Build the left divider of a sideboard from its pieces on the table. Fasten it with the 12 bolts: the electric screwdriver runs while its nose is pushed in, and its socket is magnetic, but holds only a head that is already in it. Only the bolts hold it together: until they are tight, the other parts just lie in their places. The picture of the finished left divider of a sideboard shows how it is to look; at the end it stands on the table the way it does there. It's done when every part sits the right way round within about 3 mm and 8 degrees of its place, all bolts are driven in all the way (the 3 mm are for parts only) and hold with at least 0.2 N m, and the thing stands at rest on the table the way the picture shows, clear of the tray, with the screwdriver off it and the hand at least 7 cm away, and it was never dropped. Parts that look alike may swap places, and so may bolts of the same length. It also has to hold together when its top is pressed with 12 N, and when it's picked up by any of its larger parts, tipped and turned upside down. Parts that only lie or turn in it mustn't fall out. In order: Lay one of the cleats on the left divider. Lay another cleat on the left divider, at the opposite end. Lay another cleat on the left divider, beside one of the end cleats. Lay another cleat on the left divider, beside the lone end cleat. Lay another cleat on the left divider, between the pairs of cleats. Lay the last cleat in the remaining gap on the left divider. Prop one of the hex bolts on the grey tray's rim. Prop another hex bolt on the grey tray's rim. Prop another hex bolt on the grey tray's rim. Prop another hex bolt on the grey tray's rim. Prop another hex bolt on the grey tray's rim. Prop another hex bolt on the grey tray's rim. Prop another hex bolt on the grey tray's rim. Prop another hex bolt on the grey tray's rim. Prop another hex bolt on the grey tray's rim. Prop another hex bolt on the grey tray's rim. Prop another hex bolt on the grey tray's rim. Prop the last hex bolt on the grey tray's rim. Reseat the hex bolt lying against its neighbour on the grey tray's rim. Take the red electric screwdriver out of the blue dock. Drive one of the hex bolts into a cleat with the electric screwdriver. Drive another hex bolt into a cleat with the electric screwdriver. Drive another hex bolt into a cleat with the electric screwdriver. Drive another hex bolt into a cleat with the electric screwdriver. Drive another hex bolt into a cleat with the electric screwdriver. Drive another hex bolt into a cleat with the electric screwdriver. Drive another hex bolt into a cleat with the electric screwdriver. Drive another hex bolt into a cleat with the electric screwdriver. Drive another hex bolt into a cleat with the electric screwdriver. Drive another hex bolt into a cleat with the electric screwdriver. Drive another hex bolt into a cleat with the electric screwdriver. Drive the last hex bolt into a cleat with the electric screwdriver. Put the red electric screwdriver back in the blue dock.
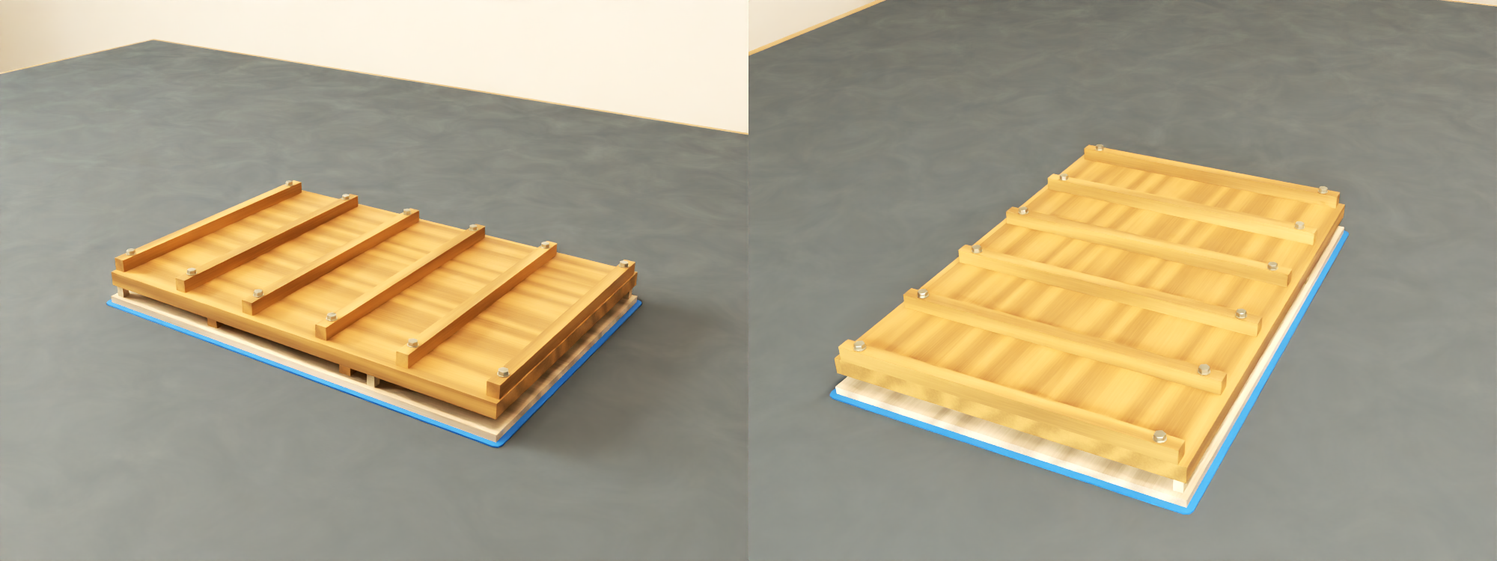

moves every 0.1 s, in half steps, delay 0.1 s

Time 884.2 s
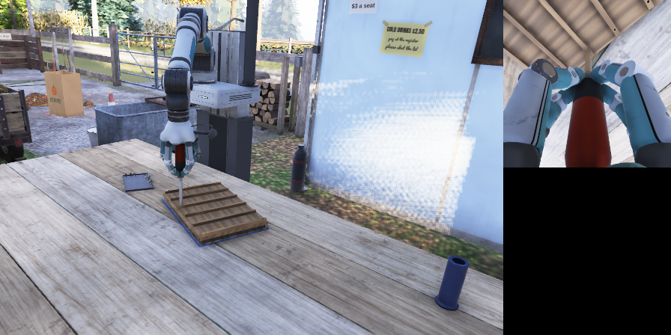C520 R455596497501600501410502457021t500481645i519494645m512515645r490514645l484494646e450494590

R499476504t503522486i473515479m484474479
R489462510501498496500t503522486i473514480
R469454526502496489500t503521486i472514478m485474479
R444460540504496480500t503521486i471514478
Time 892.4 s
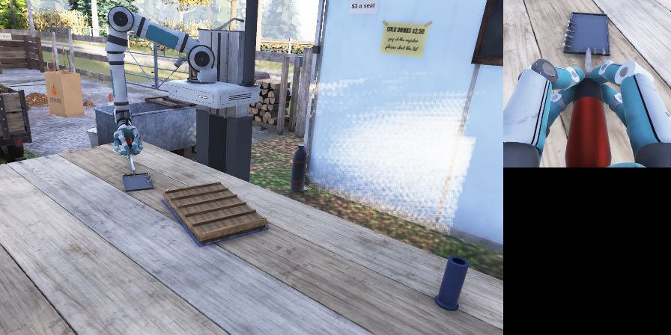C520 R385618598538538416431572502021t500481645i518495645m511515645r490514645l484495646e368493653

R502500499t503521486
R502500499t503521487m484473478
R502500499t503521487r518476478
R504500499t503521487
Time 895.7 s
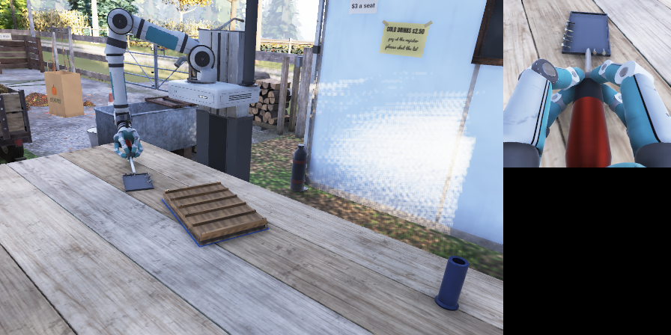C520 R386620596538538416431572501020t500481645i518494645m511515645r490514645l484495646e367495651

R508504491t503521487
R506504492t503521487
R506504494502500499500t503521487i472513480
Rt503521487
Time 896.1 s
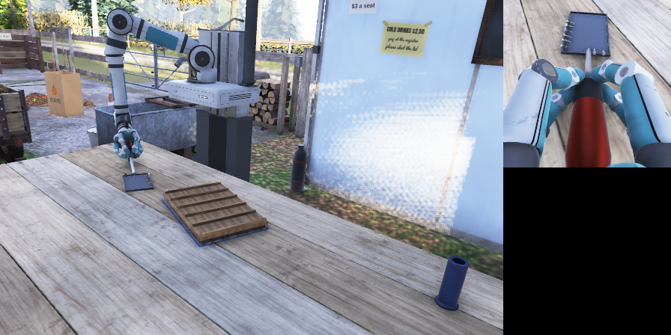C520 R386621595538538415431572501020t500481645i519494645m512515645r490514645l484495646e367496650

Rt503521487
R506500498t503521487
R504498501t503520487
R502494506t503520487i472513479r518477479
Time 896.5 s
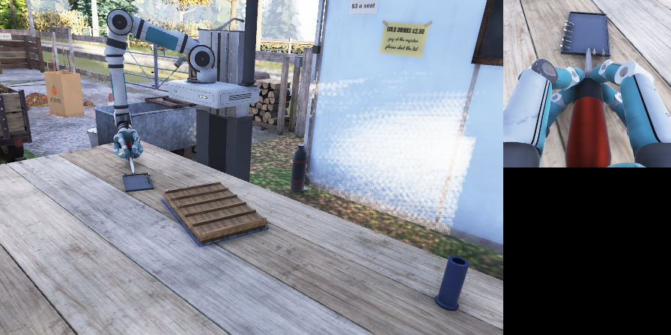C520 R386621596538537415431572501021t500481645i519494646m512515645r491514645l484495646e367496650

R503490508t503520487
R503484508t503521487i470514477m484474479l523506485
R499476509t503521487
R497470510t503521487i471513478
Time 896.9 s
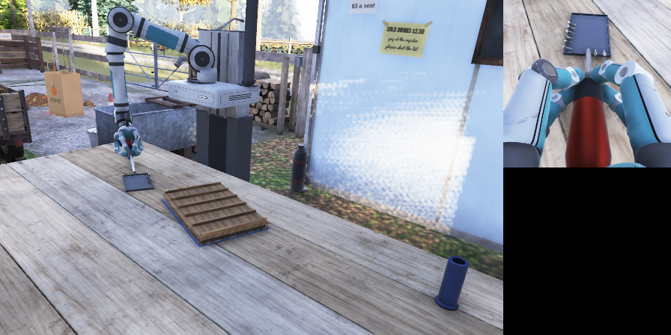C520 R386618597538538416431572502021t500481645i518494646m511515645r490514645l484495646e368494651

R500470506t503520487i472513479m485475480
R501474504t503520487
R501484502t503520487m485474479l522507485
Rt503520487i471513478m484474479
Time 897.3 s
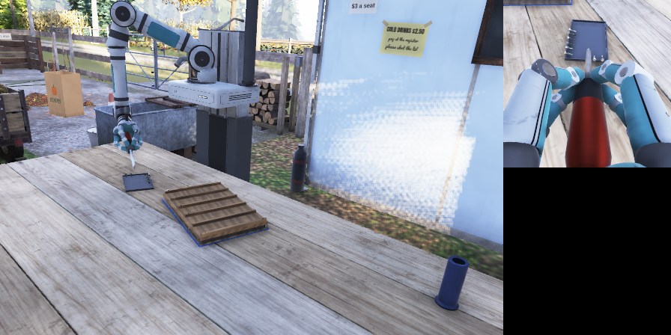C520 R385613598538539416431572502021t500481645i519494646m511515645r490514645l484495646e370488653

Rt503521487
Rt503521487
Rt503521487
Rt503520487m485475480
Rt503520487
Rt503520487
Rt503520487m484474478
Rt503520487l523506485
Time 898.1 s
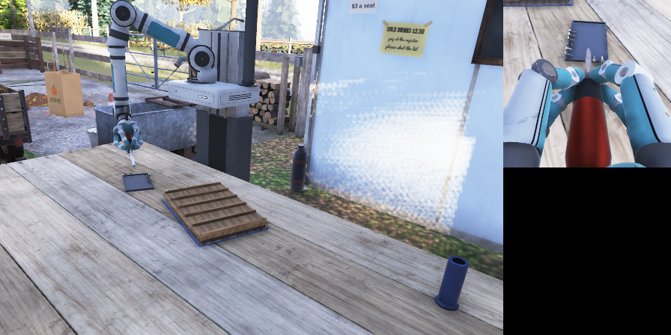C520 R386613598538538416431572502021t500481645i518494646m511515645r490514645l484495646e370487653

Rt503521487
Rt503521487m484474479
Rt503521487
Rt503520487m485475480
R502494499t503520487i472513479
R505470490501490504500t503520487l522507485
R510444473505476509500t503520487i471513478m484474479
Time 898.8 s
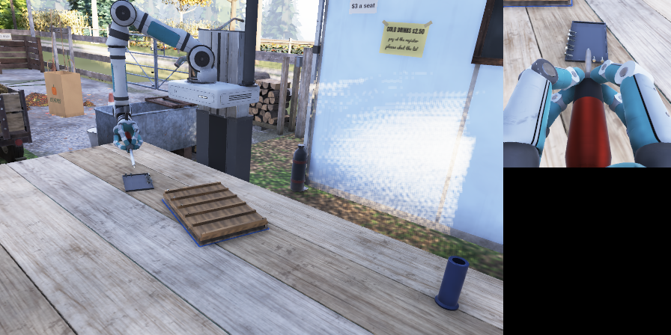C520 R386612598539539416431572501021t500481645i519494646m511515645r490514645l484495646e370487653

R524448445508458512500t503520487i471513477m484474478
R538466419513444513500t503520487l523507485
R548476405515440514500t503520487m484474479
R554476403514442516500t503521487r518476478
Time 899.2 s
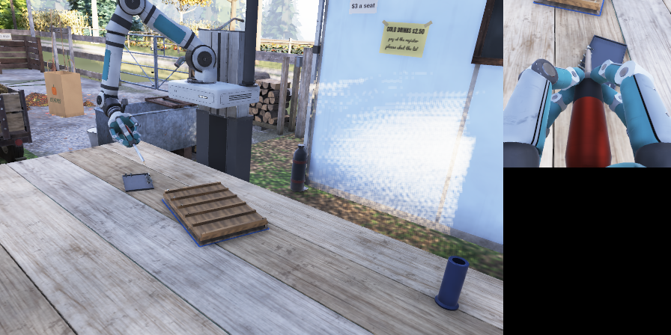C520 R391603587557547433428567485021t500481645i518494646m511515645r490514645l484495646e381477641

R562474409513446519500t503521487
R566472416512450521500t503520487i471513478
R570472421510454522500t503520487m485474479
R571472423510458522500t503520487r518477479
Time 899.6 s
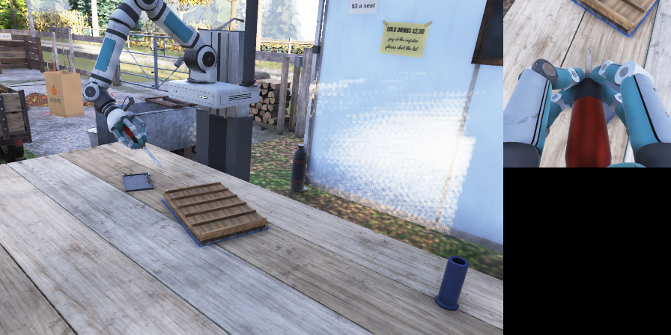C520 R407598565571564470430559459021t500481645i518494646m511515645r490514645l484495646e397472624

R577472427508460525500t503520487
R582472430507462525500t503520488m484474479
R585474433505464526500t503520488
R586476435502468525500t503520487
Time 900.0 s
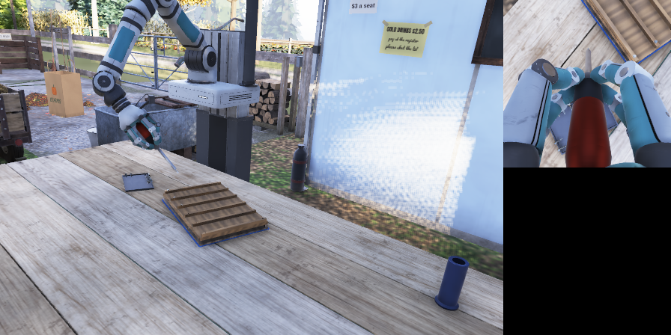C520 R422594551565576493434551444021t500481645i518494646m511515645r490514645l484495646e414469614

R587476441500470525500t503520487m485475480
R592478447499470528500t503520487i472513479l522507485
R594478453498472526500t503520487i472513478m485474479
R595480457496476527500t503520487i471513478m484474479
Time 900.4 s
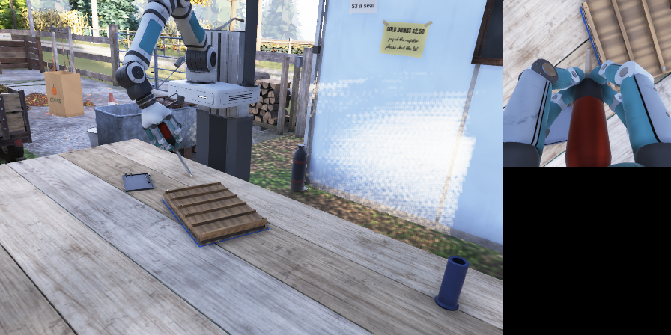C520 R444590536545589510442537428021t500481645i519494646m511515645r490514645l484495646e430469608

R597484463494478527500t503520487
R603486467492478526500t503520487
R608488470490480527500t503520487
R609488467488480525500t503520487
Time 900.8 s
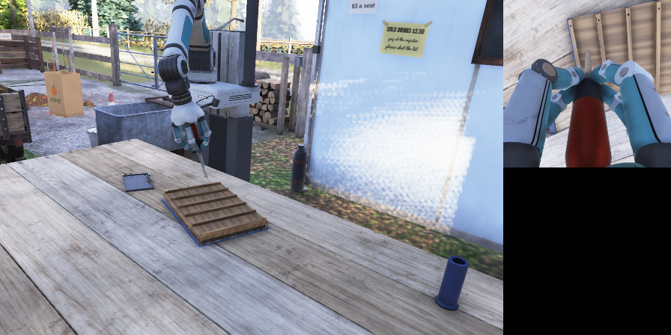C520 R462587529526596512448525418021t500481645i518494646m511515645r490514645l484495646e446469605

R608490470487482523500t503520487
R602492476487484523500t503520487
R580500481487488517500t503520487
R553508488491494510500t503520487
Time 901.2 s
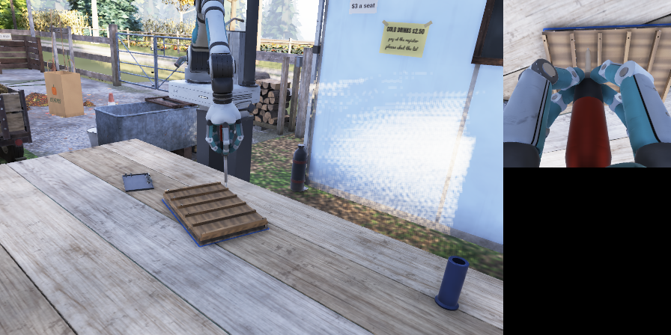C520 R485586522506600506457508410020t500481645i518494646m511515645r490514645l484495646e462472604

R525508493496498506500t503520487
R512504498499498503500t503520487
R504500501t503520487
R503498501t503520487
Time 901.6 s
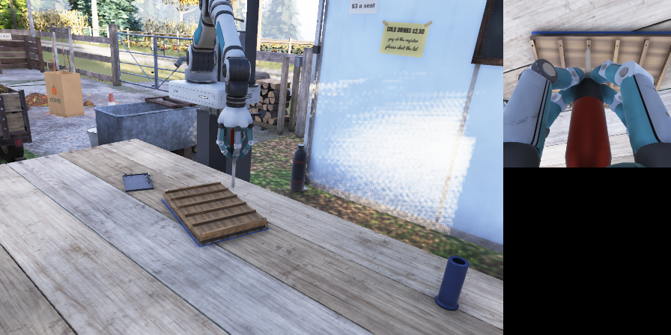C520 R493589519500600502460502408020t500481645i518494646m511515645r490514645l484495646e467475603

Rt503520487
Rt503520487
Rt503520487
Rt503520487
Rt503520487
Rt503520487
Rt503520487
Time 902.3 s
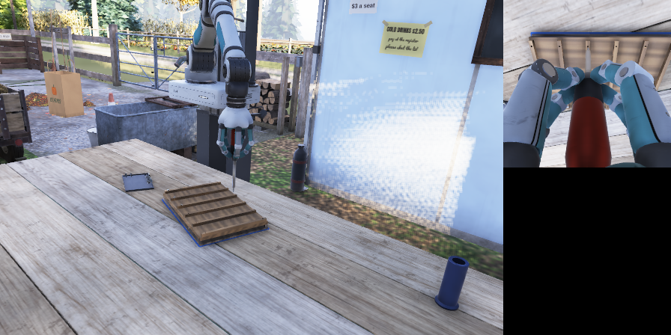C520 R493589519500600502460502408020t500481645i518494646m511515645r490514645l484495646e467475603

Rt503520488
Rt503520488
Rt503520487
Rt503520488i472513479m485474480
Rt503520487m485475480
Rt503520487i472513478m485474479
Rt503520487
Rt503520487i471513478
Rt503520487
Rt503520487
R501502504t503520487
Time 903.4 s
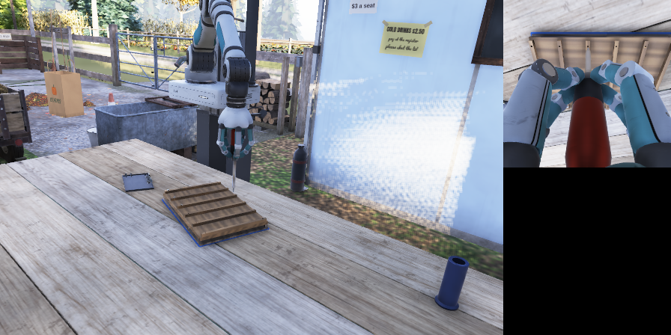C520 R493589519500600502460502408020t500481645i518494646m511515645r490514645l484495646e467475603

R501508504t503520487
R501510504t503520487
R499510504t503520487
R499510504t503520487
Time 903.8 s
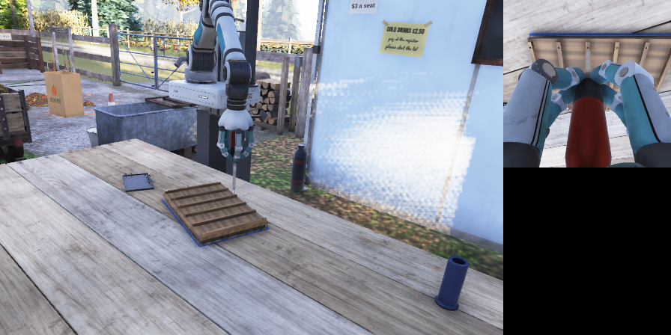C520 R494591519500600502460502408020t500481645i518494646m511515645r490514645l484495646e468476603

R501508504t503520487
R501502504t503520487
Rt503520487
Rt503520487
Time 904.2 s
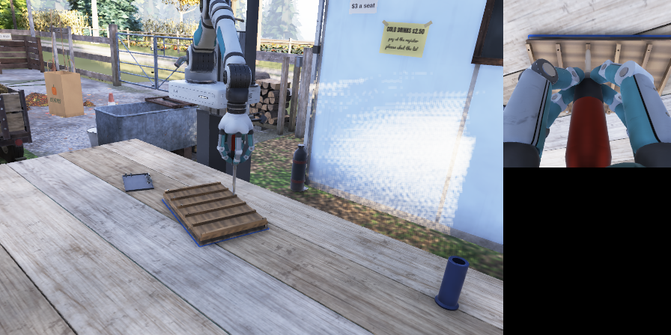C520 R494593519500600502460502408020t500481645i518494646m511515645r490514645l484495646e468477602

Rt503520487
Rt503520487
Rt503520487
R499498503t503520487
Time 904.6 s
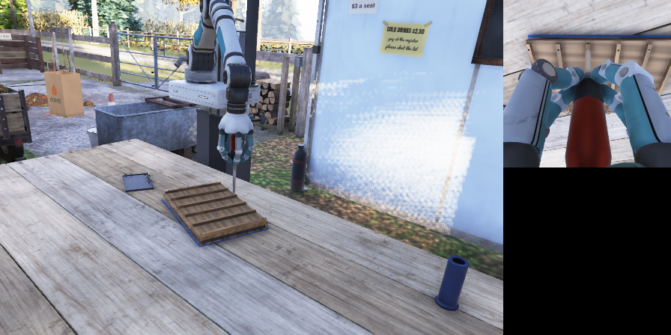C520 R494593519500600502460502408020t500481645i518494646m511515645r490514645l484495646e468477602

R499500503t503520487
R499504503t503520487
R499506503t503520487
R499504503t503520488
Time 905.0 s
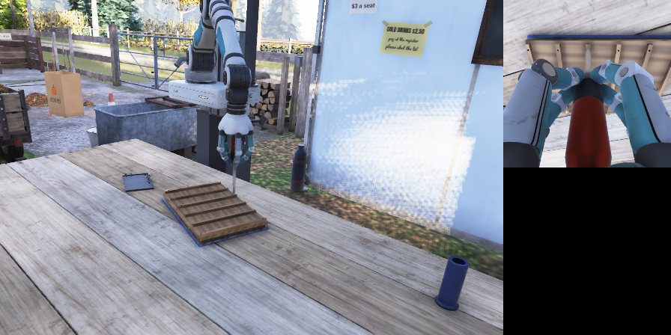C520 R494594519500600502460502408020t500481645i518494646m511515645r490514645l484495646e468478602

R499506504t503520487i471513477m484474478
R499508504t503520487
Rt503520488m484474479
R499506503t503520487l523507484
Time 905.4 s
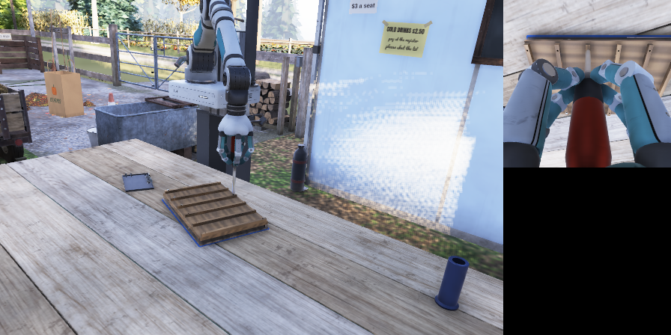C520 R494595519500600502460502408020t500481645i518494645m511515645r490514645l484495646e468478601

Rt503520487
R499506504t503520487
R501508504t503520487
Rt503520487i470513477r519477478
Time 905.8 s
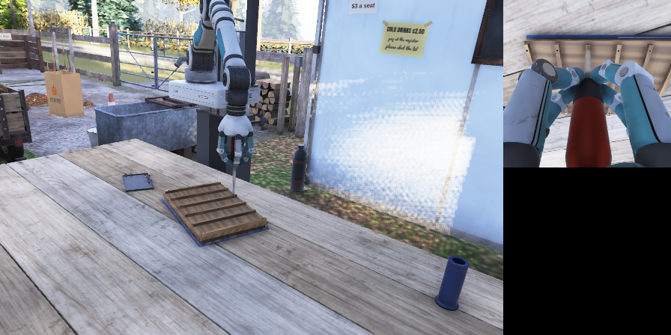C520 R494595519500600502460502408020t500481645i518494645m511515645r490514645l484494646e468478601

R499506504t503520487i470513476m484474478
R499506504t503520487l523508484
Rt503520487i470513477
Rt503520487
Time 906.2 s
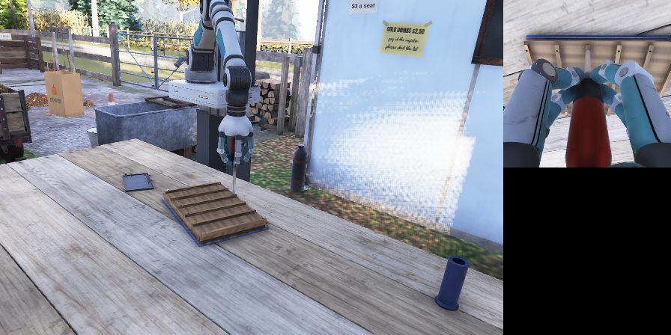C520 R494595519500600502460502408020t500481645i518494645m511515645r490514645l484494646e468479601

R499508504t503520487
Rt503520487m484474479
Rt503520487
R499508504t503520487
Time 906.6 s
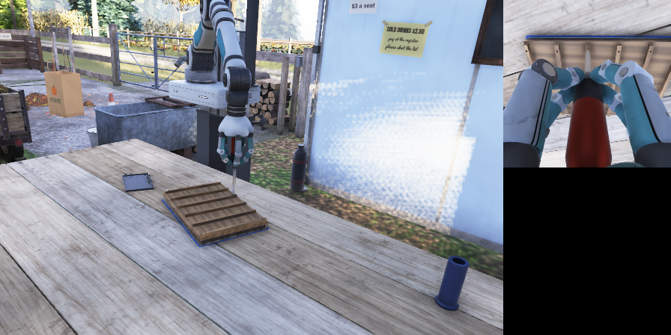C520 R494595519500600502460502408020t500481645i518494645m511515645r490514645l484495646e468479601

Rt503520487
Rt503520487
R499508503t503520487
Rt503520487
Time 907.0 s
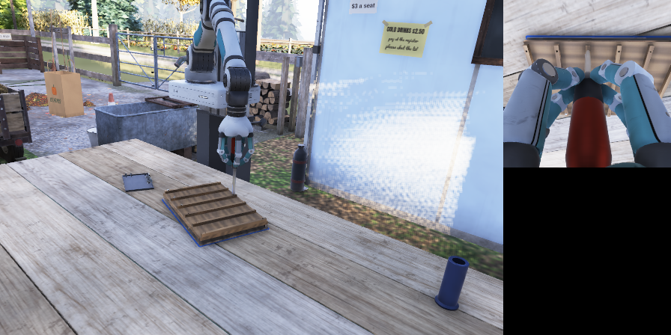C520 R494595519500600502460502408020t500481645i518494645m511515645r490514645l484495646e468479601

R499508504t503520487m484473478
R499508504t503520487
Rt503520487m485474479
R499508504t503520487
